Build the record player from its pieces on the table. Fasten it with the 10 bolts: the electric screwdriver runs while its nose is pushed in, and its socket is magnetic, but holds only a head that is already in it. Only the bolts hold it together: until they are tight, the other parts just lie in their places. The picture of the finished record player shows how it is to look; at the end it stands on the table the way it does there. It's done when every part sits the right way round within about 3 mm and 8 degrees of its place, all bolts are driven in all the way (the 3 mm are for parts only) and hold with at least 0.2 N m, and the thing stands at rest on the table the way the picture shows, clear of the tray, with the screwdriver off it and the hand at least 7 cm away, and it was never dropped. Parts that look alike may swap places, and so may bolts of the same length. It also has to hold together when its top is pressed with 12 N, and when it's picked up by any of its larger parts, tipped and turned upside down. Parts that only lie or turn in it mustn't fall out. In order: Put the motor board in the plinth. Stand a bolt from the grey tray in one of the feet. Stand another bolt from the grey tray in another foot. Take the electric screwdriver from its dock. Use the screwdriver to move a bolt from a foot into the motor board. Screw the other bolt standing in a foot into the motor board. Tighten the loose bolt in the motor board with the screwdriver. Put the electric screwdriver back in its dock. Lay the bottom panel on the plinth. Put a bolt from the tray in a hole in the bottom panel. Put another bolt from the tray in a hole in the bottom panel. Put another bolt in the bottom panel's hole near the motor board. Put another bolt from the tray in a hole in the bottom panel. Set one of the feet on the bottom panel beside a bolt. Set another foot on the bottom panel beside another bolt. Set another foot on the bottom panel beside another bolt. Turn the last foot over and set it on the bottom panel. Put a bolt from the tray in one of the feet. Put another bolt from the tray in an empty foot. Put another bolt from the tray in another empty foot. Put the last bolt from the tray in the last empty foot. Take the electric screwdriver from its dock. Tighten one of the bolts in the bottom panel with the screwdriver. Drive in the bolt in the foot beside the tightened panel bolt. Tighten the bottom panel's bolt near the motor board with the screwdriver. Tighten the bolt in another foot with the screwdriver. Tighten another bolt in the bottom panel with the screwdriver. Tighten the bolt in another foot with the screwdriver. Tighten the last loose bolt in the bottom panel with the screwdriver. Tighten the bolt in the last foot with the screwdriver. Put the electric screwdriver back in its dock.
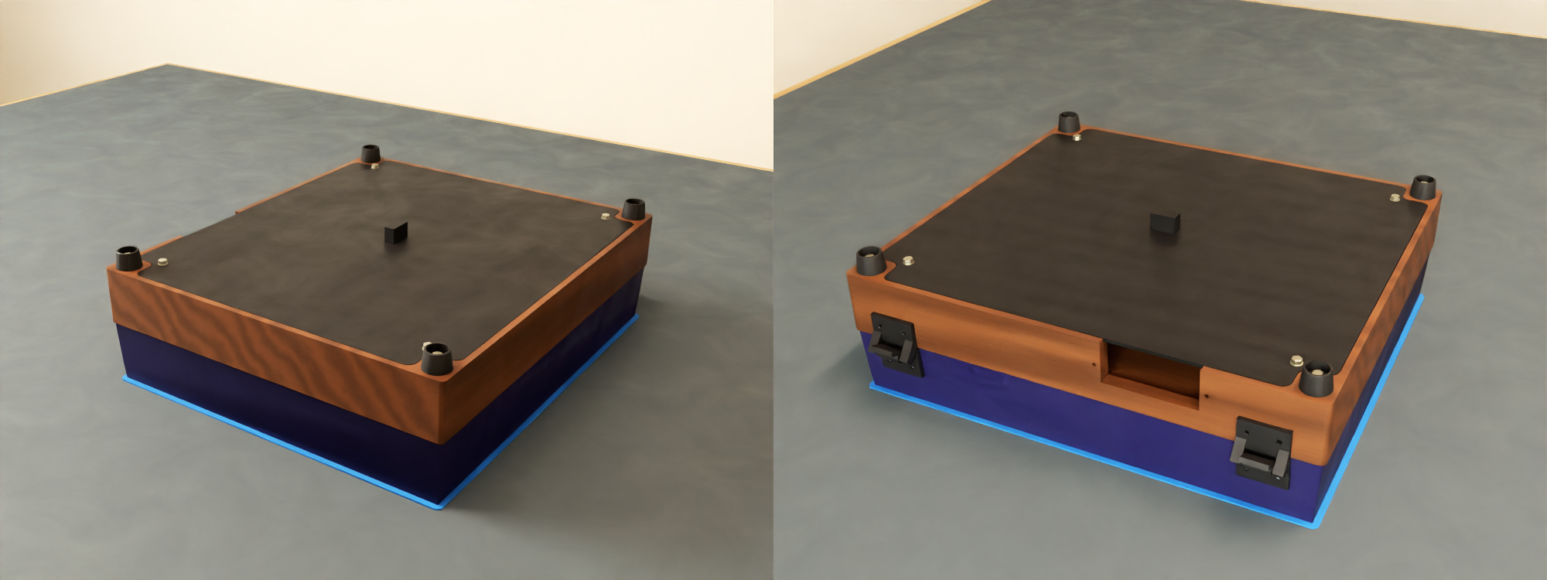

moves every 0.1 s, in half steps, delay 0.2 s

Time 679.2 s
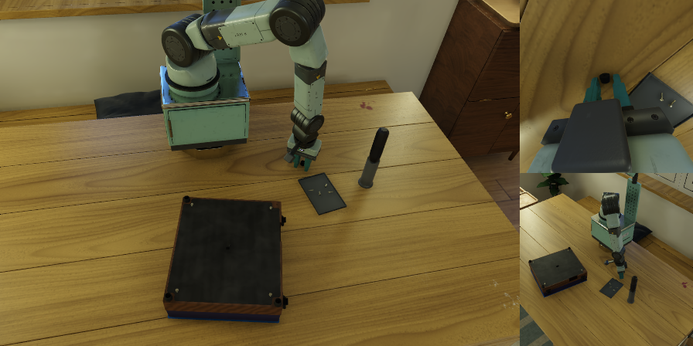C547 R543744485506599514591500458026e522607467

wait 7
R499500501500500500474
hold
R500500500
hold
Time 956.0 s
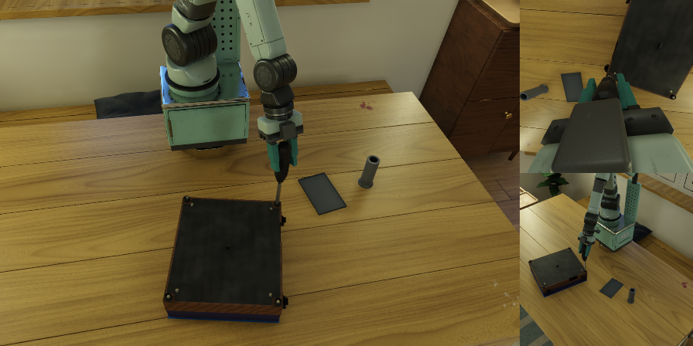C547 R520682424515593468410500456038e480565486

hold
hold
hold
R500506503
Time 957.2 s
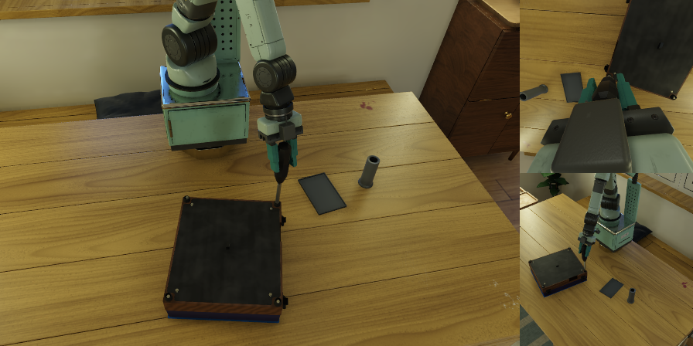C547 R520683424516593468410500456038e480566486

hold
hold
R500506500
hold
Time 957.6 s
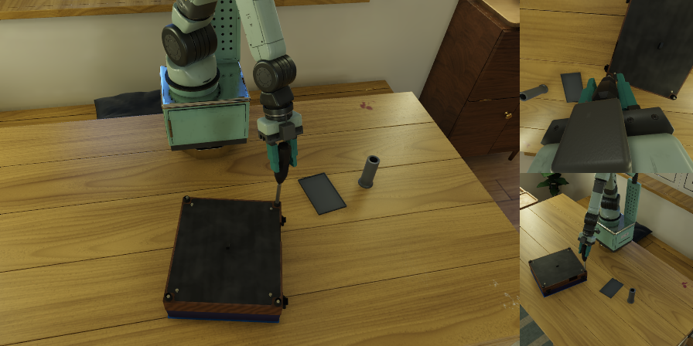C547 R520683424516593468410500456038e480566485

R500506500
hold
hold
hold
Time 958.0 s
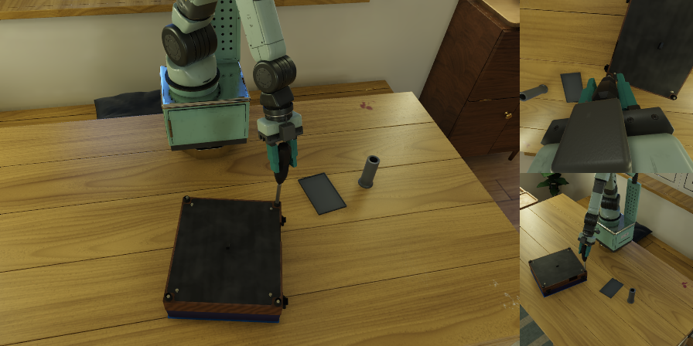C547 R520683424516593468410500456038e480566485

R501506501
hold
hold
R500506500
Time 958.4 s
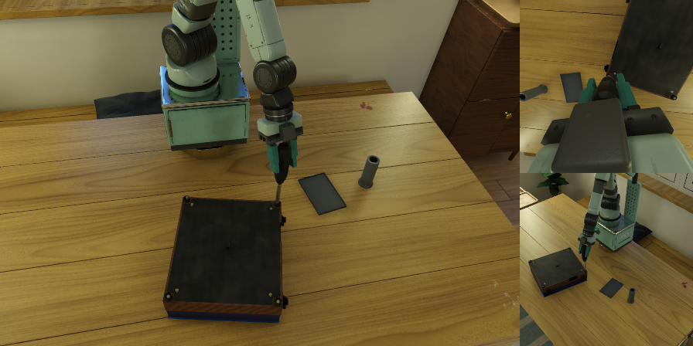C547 R520684424515593468410499456038e480566485

hold
hold
hold
R500506500
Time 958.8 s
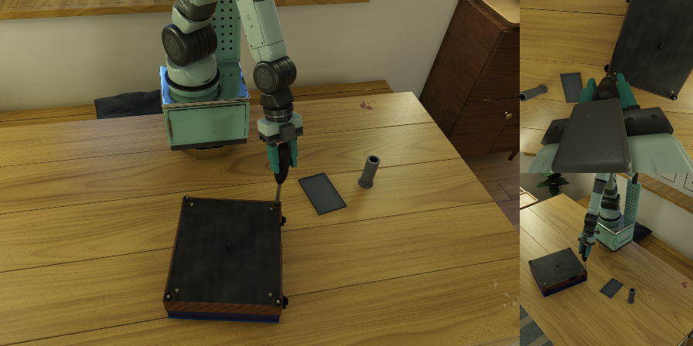C547 R520684424515593468410500456038e480566485

hold
hold
hold
R499506501
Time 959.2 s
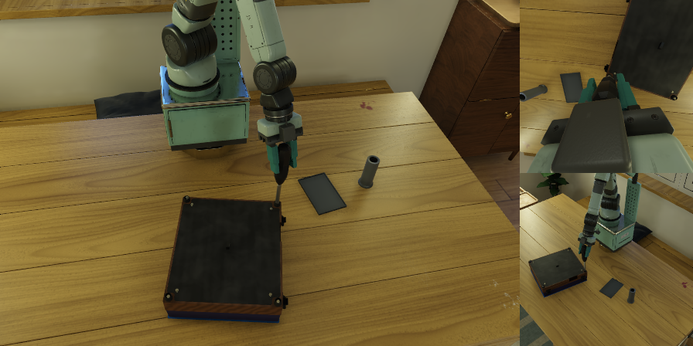C547 R520684424515593468410500456038e480566485

hold
hold
R501506501
hold
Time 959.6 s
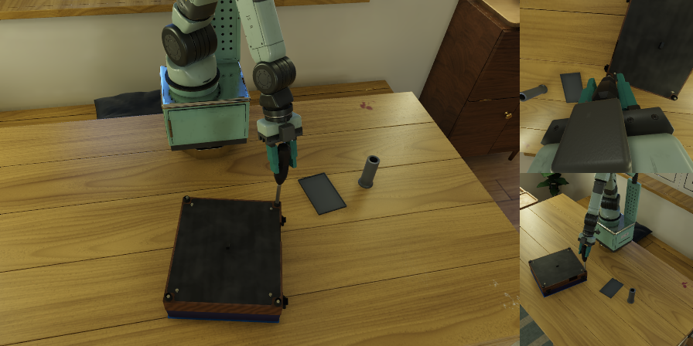C547 R520684424516593468410500456038e480566485

hold
R500506500
hold
hold
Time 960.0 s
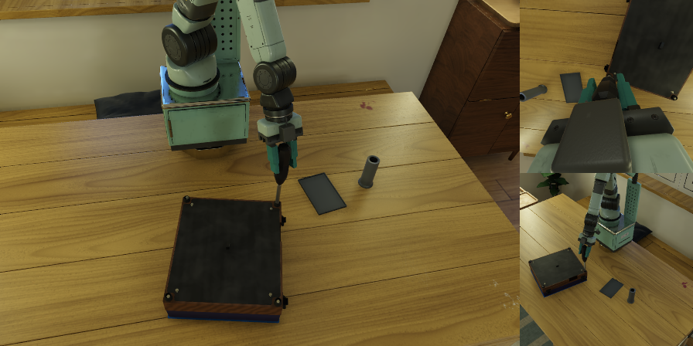C547 R520684424515593467410499456038e481566485

hold
R500506500
hold
hold
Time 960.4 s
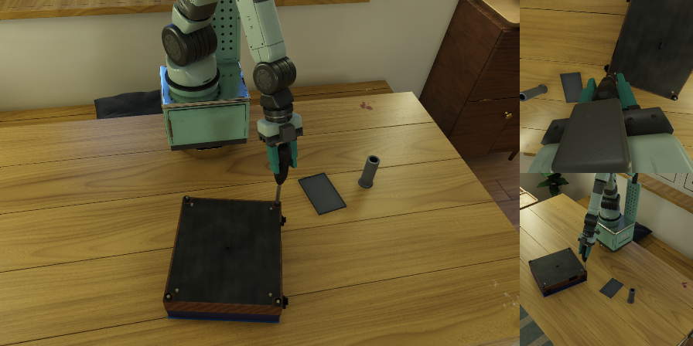C547 R520684424516593468410500456038e481566485

hold
R500508500
hold
R500506500
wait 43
